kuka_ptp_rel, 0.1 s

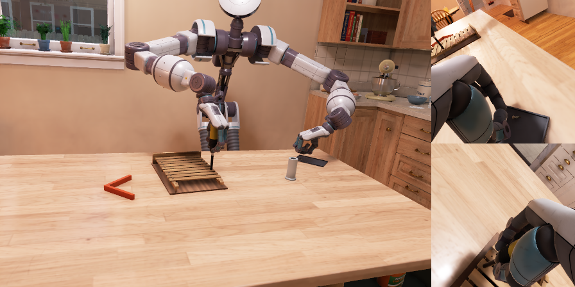R joints 94 54 -85 89 66 -53 21, 809 -308 137, -9 -9 -99, 94 33 -11, 21, tips 21 39 152, 33 79 154, 9 81 154. L joints 80 50 -79 84 117 -66 -74, 642 212 32, -18 -9 -98, 8 99 -10, 0, tips 24 -50 133, 28 -65 136, 9 -55 87. Torso joints 490. Base. Camera 2050 -702 539, -91 30 -29, 29 96 8

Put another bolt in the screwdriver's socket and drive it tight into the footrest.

R: GRIP(5.9)
